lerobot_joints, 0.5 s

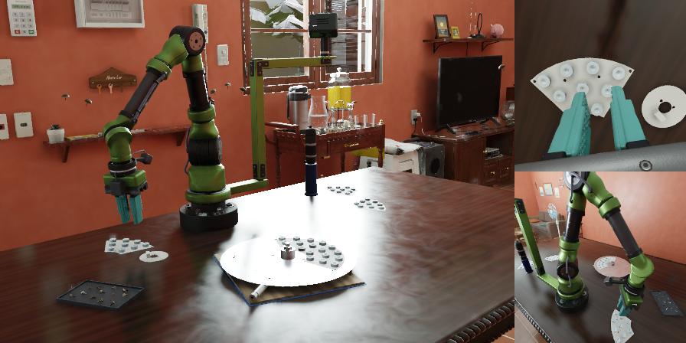R joints 44 10 -38 133 -10 54 -43, 39 -256 839, -6 11 -99, 84 55 1, 25. Camera 1256 -786 1228, -77 60 -21, 62 79 -3
{"j1.pos": 43.5, "j2.pos": 9.6, "j3.pos": -38.0, "j4.pos": 133.4, "j5.pos": -9.6, "j6.pos": 54.1, "j7.pos": -42.6, "grip.pos": 26}

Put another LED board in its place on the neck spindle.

{"j1.pos": 50.4, "j2.pos": 17.5, "j3.pos": -37.9, "j4.pos": 132.5, "j5.pos": -1.2, "j6.pos": 47.5, "j7.pos": -48.1, "grip.pos": 26}
